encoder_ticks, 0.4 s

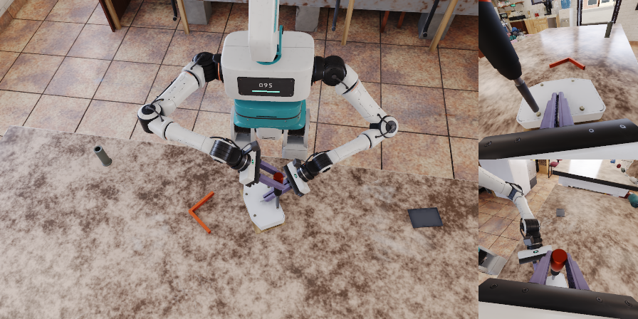R joints 95 30 -87 96 -63 54 -32, 457 74 1036, -3 72 -69, 100 3 0, 34. L joints 23 48 -52 119 -119 35 -17, 422 23 833, 36 -77 -52, -91 -42 0, 4. Torso joints 342. Base. Camera 1091 85 2176, -53 -12 -84, -11 99 -7
3125,2389,1058,3145,1334,2659,1685,34,2310,2594,1457,3406,692,2447,1860,4,342,0,0,2048

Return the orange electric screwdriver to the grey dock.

3141,2389,1070,3141,1347,2677,1692,25,2309,2614,1463,3423,700,2455,1866,7,342,0,0,2048
